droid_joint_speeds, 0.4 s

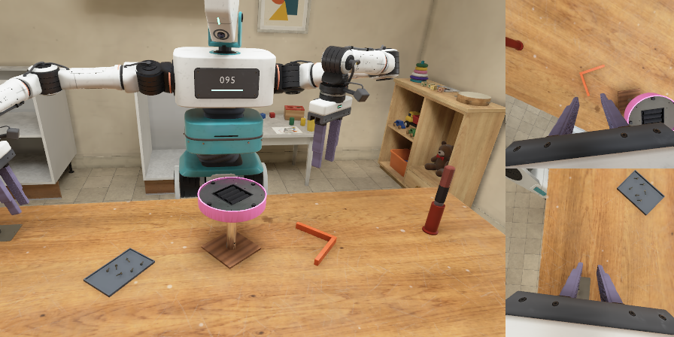R joints 65 90 -71 75 -76 89 -101, 343 -589 116, -4 23 -97, 99 -8 -6, 34. L joints 114 49 -98 103 108 -96 -90, 440 230 269, 0 0 -100, 59 -81 0, 52. Torso joints 337. Base. Camera 1258 -123 655, -88 17 -44, 17 98 4

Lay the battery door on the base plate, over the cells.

[-0.24, 0.21, -0.18, 0.01, -0.23, -0.58, -0.33, 0.73, 0.00, 0.00, 0.00, 0.00, 0.00, 0.00, 0.00, 0.59, 0.000, 0.000, 0.000, 0.000]
